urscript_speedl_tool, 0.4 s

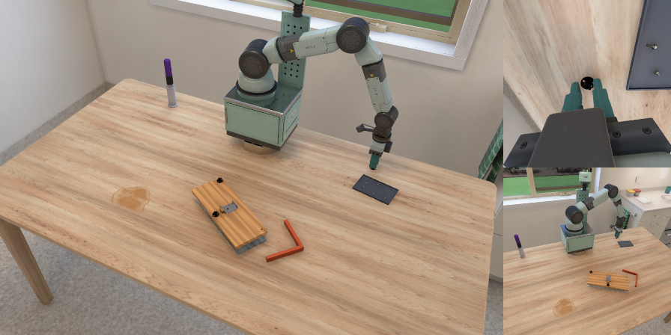R 503 1134 1324, -1 100 0, -45 0 -89, 21. Camera 1160, 1 66 75, 100 -1 0

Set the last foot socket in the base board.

speedl(in_tool([0.002, 0.001, 0.020, 0.00, 0.00, 0.00]), a=5)
rq_move(199)
